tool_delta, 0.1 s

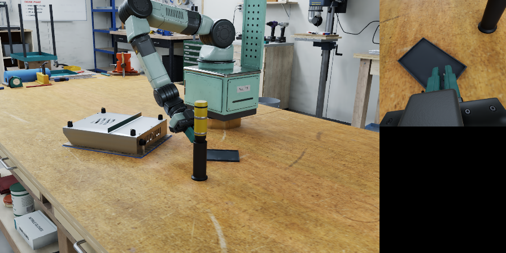R 40 416 1187, 54 62 -57, -72 0 -69, 11. Camera 1217, 0 29 96, 100 -1 0

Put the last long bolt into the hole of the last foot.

R495499504
